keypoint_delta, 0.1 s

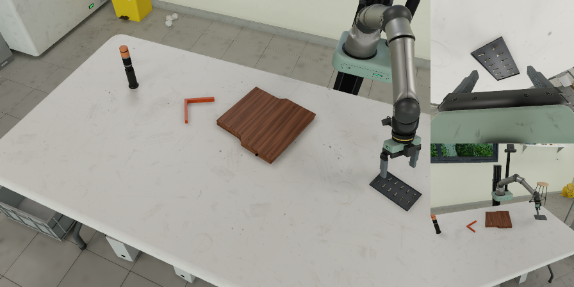R 603 1014 705, 12 94 -33, 94 0 34, 110. Base. Camera 1849, -2 77 63, 100 3 0

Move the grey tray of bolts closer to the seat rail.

R493507488522496478507497511 B500500500
